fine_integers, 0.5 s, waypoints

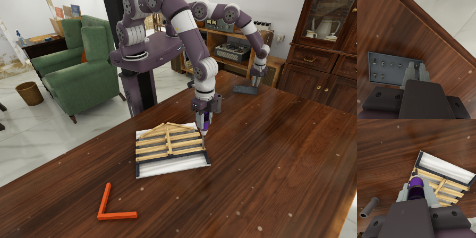R 509 -320 936, 1 0 -100, -28 -96 0, 35. L 558 340 800, -3 16 -99, 98 20 0, 14. Base. Camera 753 -846 1423, -44 64 -63, 84 53 -5
50911,-31967,93550,-31107,4385,-225,3460,55776,34049,79952,-19002,-23338,-1634,1378,0,0,0

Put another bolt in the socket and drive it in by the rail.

50861,-31864,92980,-31097,4384,-269,0,55809,34081,77779,-19101,-23249,-1629,878,0,2,0
